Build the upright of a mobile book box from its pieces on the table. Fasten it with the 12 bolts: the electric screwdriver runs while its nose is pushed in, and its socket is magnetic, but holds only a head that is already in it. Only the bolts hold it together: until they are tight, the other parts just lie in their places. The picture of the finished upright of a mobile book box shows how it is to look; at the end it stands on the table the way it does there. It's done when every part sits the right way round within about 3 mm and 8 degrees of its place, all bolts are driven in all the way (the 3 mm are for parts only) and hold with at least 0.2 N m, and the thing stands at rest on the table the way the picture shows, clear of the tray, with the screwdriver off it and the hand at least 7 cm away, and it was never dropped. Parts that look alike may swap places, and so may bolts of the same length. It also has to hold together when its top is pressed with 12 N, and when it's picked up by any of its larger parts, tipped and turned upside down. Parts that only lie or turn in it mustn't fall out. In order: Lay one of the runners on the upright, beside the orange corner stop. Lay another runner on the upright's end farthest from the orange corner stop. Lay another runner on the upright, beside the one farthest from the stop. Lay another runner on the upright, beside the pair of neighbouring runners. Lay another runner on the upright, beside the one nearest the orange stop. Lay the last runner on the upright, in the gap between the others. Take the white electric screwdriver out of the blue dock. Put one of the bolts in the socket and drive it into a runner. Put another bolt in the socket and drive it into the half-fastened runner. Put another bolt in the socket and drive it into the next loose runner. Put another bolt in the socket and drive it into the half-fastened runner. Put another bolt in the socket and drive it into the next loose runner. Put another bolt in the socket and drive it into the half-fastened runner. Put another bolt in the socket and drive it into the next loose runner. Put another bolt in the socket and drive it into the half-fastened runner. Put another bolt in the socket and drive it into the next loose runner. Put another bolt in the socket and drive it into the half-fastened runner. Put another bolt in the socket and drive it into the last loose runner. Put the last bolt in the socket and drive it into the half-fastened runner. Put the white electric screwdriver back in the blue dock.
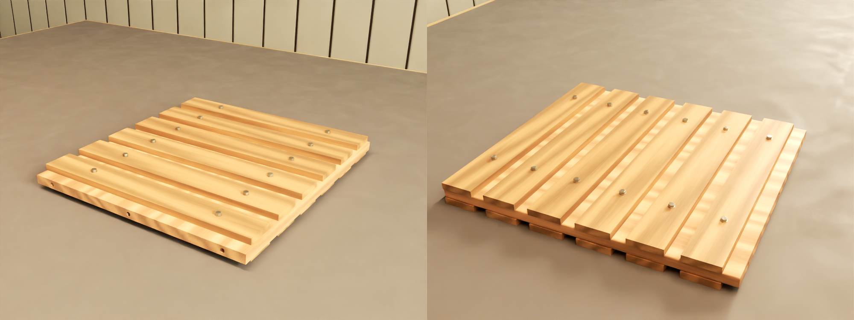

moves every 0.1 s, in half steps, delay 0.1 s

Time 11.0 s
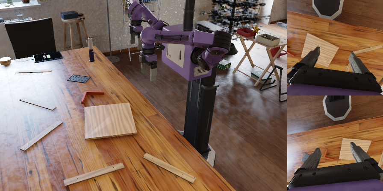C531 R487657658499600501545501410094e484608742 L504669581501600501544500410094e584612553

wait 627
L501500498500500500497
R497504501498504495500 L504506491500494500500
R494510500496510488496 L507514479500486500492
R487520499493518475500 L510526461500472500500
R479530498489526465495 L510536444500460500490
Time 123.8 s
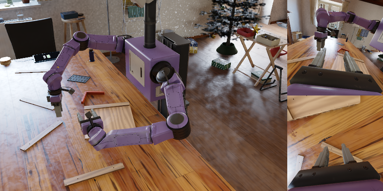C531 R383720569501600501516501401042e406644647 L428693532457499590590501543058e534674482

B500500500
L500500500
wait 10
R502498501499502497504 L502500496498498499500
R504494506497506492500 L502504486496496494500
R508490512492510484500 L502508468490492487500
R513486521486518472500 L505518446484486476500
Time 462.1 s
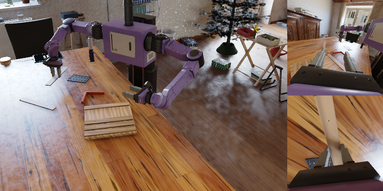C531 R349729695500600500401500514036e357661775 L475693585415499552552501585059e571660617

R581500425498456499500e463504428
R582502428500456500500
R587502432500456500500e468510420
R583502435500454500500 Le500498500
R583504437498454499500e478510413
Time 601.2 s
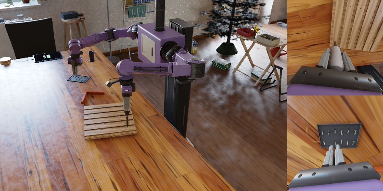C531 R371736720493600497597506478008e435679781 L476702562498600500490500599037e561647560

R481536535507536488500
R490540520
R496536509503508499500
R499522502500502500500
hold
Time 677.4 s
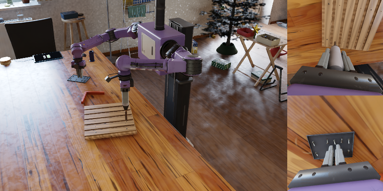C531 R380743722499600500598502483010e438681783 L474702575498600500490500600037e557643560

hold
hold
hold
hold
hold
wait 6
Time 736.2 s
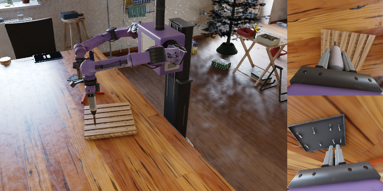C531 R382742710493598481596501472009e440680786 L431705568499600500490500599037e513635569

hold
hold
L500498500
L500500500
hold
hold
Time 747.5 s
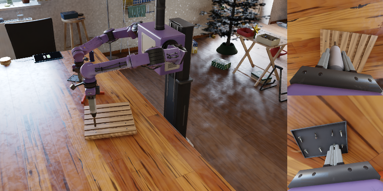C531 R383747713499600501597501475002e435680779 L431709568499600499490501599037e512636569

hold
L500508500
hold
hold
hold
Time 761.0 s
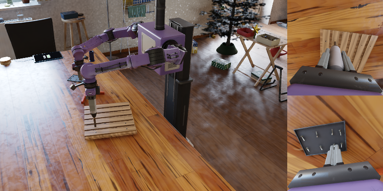C531 R383744713499600500597501475002e435679779 L431709568499600499490500599037e512636569

hold
hold
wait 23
R501496498 L498502499
R501484498500498500500 L500490500
R502470494498492504500 L498470506502502501500
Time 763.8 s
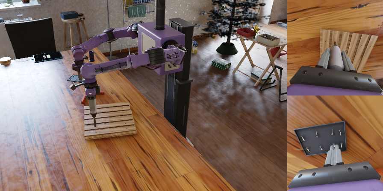C531 R383743713499600500597501476002e435679779 L431708568499600500490500599037e512636569

R506460481496476509500 L493448521504506500500
R513462464491460516500 L484430548509514499500
R522476448487444521500 L473440582512526498500
R527490440486434524500 L461462605517536496500
R530498432487428527500 L455478620519540495500
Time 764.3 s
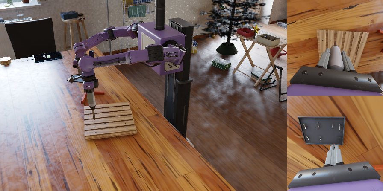C531 R386737706490599494599511500002e436677781 L427699577500600505500495600037e508632573

R531498431486426529500e510512508 L455484624521542496500
R531498431488426530500 L457476623521542496500
R533496431489428532500 L460470622521542496500
R530496432490430535500 L461472625521542496500
R530498432494430536500 L463476625519542495500
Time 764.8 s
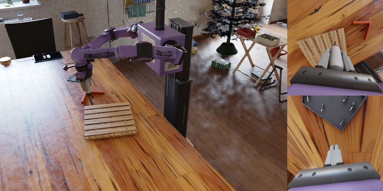C531 R393736689475593474576536554002e437679782 L417693606509597521534477591037e494634585

R533498431495432539500 L464482617519538495500
R534498430496434542500 L469484602517532496500
R536496430498436547500 L476490574513524499500
R535494432499436549500e501518487 L484492548509518499500
R535492432501438550500 L493496523
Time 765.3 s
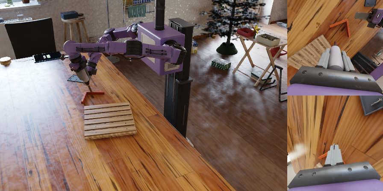C531 R400736674464582456526554580002e436681780 L410691626518594529553466578037e483637599

R536494435503440551500
R536496435506444554500
R537496433507446557500 L500496500
R537496433508448560500
R535496432509450562500
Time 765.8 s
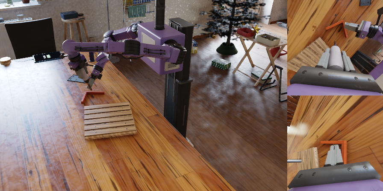C531 R407735661456569443473550582002e435686775 L410691627518594529554466577037e482637601

R535496432509452562500
R535496432511454563500
R537494433511456563500e494530456
R535490437508460558500
R528484444508468549500
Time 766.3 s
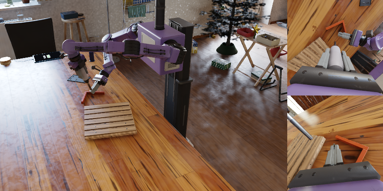C531 R415734646449552431428519567002e433691765 L410691627518594529554466577037e483638601

R517476455504476536500
R506470470503484523500
R501470483 L502498501
R497480492
R500490496
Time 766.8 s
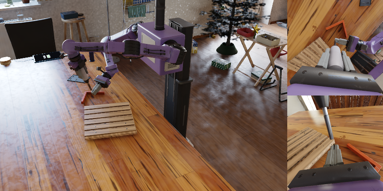C531 R417729638450543425417501556002e431690761 L410691627518594529554466577037e483638601

hold
R502496501
hold
hold
R500500500
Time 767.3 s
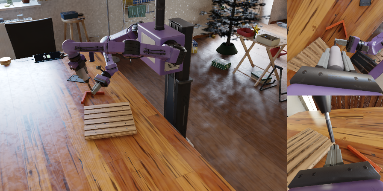C531 R417728638450543425417501556002e431690761 L410691627518594529554466577037e483638601

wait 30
R500498500
R501492498499500502500
R499488497
R499484497
R499484497
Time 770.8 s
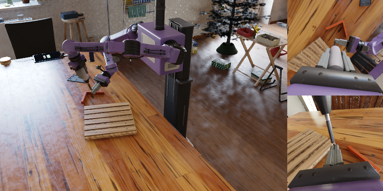C531 R417727638450543425417500556002e431690761 L410691627518594529554466577037e483638601

R499484497
R500484496
R498482495
R498480495
hold
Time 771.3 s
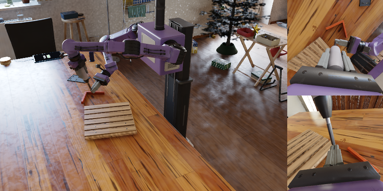C531 R417725637450544425417500556002e430688760 L409690627518594529554466577037e483637601

R500486496
R500490496
R500492494
R498492495
R497494497
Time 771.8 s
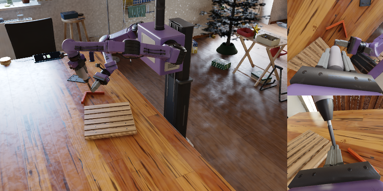C531 R417724637450544425417500556003e429688759 L409690627518594529554466577037e483637601

R496494498
hold
R500498500
R502502501
R501504503
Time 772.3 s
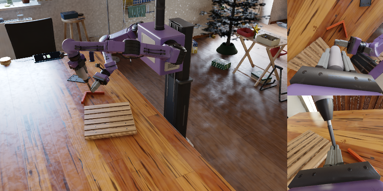C531 R417724637450543425417500556003e430688760 L409690627518594529554466577037e483637601

R500502500
R500500500
hold
R500498500
hold
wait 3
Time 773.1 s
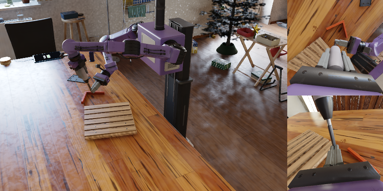C531 R417725637450543425417500556002e430688760 L409690627518594529554466577037e483637601

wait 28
R500498500500500500515
R498500499500500500508
hold
R500502500
R502500501
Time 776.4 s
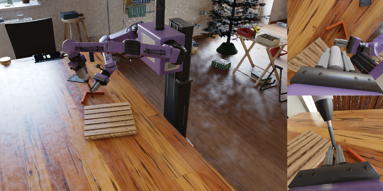C531 R416725637450543425417500556010e430688760 L410691628518594529554466577037e483638601

hold
R504502502
R507498509 L502490496
R511494520499502497500 L502480490
R508492538496508488500 L516476478496494500500
R498496556494516474500 L538484466493486501500
R483500567490526457500 L565498453490478502500
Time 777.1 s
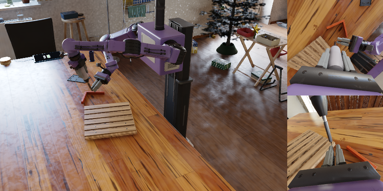C531 R417724644450546427421510560010e431687765 L413688623516595527550468581037e485635597

R467506569488534445500 L588506445488472504500
R460510566487538438500e520484556 L600508442486468503500
R455512566485540437500 L605508440484468502500
R457512567485542437500 L604506442484468502500
R455514566485544437500 L602508443484468502500
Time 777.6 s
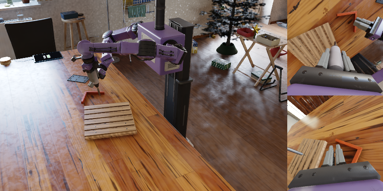C531 R408726659454561435455547576010e435683777 L434691610507598519530480593037e507629576

R456512564487546438500 L602510443486466503500
R453512565489548439500 L602514438486466503500
R455510566490550442500 L602516438484466502500
R454510570492552442500 L603516439484468502500
R456510570493554445500 L600514442485468500500
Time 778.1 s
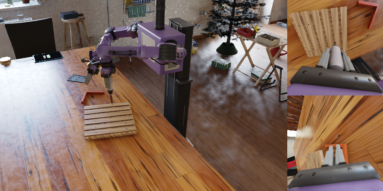C531 R400729671462573444505562578010e438678784 L454694599501600509509491599037e531630564

R454510570494556446500 L595512444485470500500
R454510568496556446500 L580518453487474501500
R454508570497558449500 L561522463491480501500
R454510570500560452500e502496505 L539528475494488500500
R454510570502562453500 L520530484
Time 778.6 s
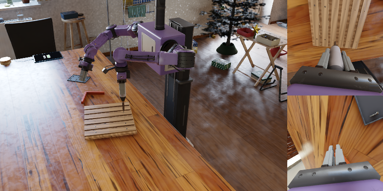C531 R389730687471585456560552561010e439675787 L471698589499600501491499600037e549637560

R457512567503564456500 L505526493
R455508566502566458500 L501514498498498499500
R457508567506566459500
R456508568508566460500
R456508568509566463500
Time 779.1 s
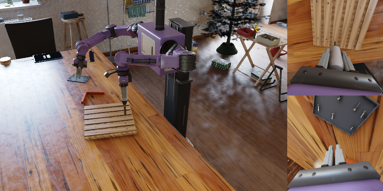C531 R379733701483594470594525523010e438674786 L472702588499600500489500599037e550638560

R457510567508564464500
R464518556509556469500
R474530546506544474500
R486540529504528484500
R495542513503516493500
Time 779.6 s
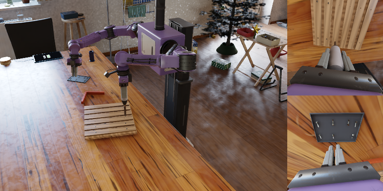C531 R372739713495598480599502484010e436675782 L471702588499600500489500599037e550638560

R500534504e500518494
hold
hold
hold
hold
R500500500 L500498500
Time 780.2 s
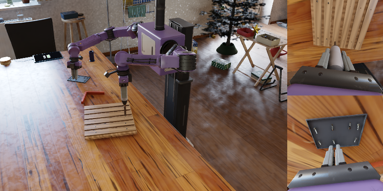C531 R372742713495598480598502482010e436677781 L471702588499600500489500599037e550638560

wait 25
L498500499
L496502498
L493506497
L491506496
L493508497
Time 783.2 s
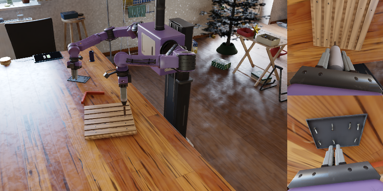C531 R372742713495598480598502482010e436677781 L470703588499600500489500599037e549638560

L496508498
L500508500
L500504500
hold
L500500500
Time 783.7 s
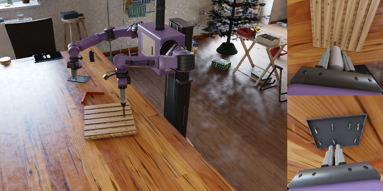C531 R372742713494598480598502482010e436677781 L470705587499600500489500599037e548638560

L500502500
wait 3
L502504501
L501504503
L501506503
L500498500
hold
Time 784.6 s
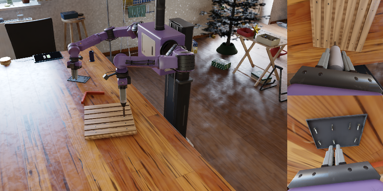C531 R372742713494598480598502482010e436677781 L470705588499600499489501599037e548638560

hold
hold
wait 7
L499498502
L498498499
hold
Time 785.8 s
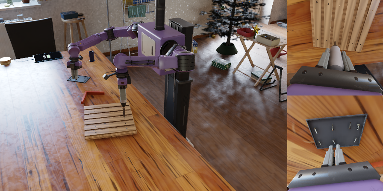C531 R372742713494598480598502482010e436677781 L470705588499600500489500599037e548638560

L500500500
L501500503
hold
L498502504
hold
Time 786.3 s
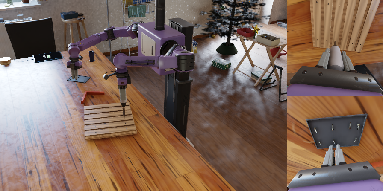C531 R372742713494598480598502482010e436677781 L470705588499600499489501599037e548638560

L497502501
L498502499
L500504500
L502506501
L502512501
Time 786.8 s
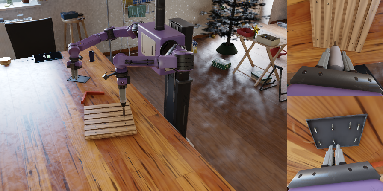C531 R372742713494598480598502482010e436677781 L470705588500600499489501599037e547638560

L502514501
L500496500500500500500
L500494500
L500496500503500499500
hold
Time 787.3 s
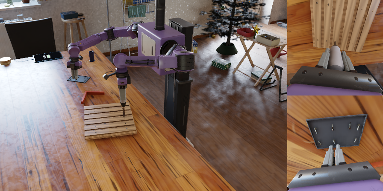C531 R372742714495598480598502482010e436677781 L470705588499600499489501599037e548638560

hold
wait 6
L501500503
L504502502
L504502500
L506504500
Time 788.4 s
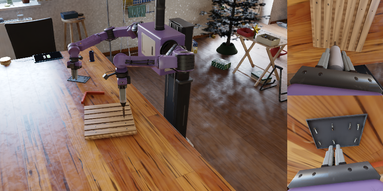C531 R372742713495598480598502482010e436677781 L470705588499600499489501599037e548638560

L506504502
L504504506
L500504506
L497504503
L494500498
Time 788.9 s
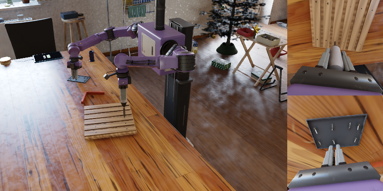C531 R372742713494598480598502482010e436677781 L470706588499600500490500599037e548638560

L498496495
L502496496
L503500499
L502504501
L501508503
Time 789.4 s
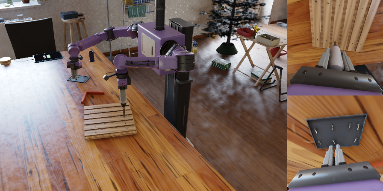C531 R372742713494598480598502482010e436677781 L470706588499600500489500599037e548639560

L501510503
L501510503
hold
hold
L500498500
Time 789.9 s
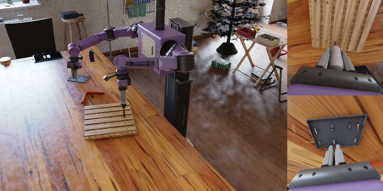C531 R372742714494598480598502482010e436677781 L470707588499600499489501599037e547639560

hold
hold
hold
hold
hold
hold
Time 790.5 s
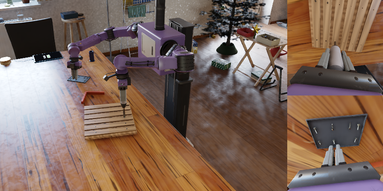C531 R372742713494598480598502482010e436677781 L470707588499600499489500599037e547639560

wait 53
R501504503500502500500 L501504498
R501508507500504500500 L501508498
R501512507500506500500 L501510498
R500512504 L501512498
R500512500
R500510500
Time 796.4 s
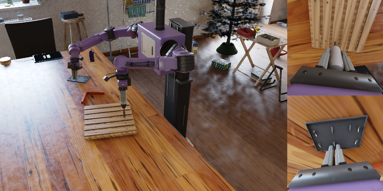C531 R372745715494598480598502479010e436678782 L470708588499600500489500599037e548639560

R501508498 L501508498
hold
hold
R500500500500502500497 L501508498
L501506498
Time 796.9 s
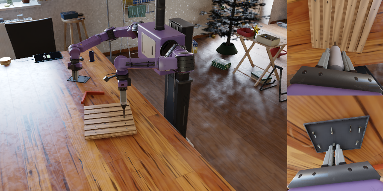C531 R372745715494598480598502479004e436678782 L470708588499600500489500599037e548639560

hold
L501506498
hold
L501508498
hold
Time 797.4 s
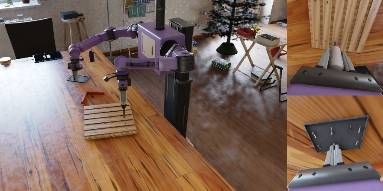C531 R372745715494598480598502478004e436678782 L470708588499600500489500599037e548639560

R500500500
R499500502 L503508499
R500500504
R501500507 L501508498
R501500507
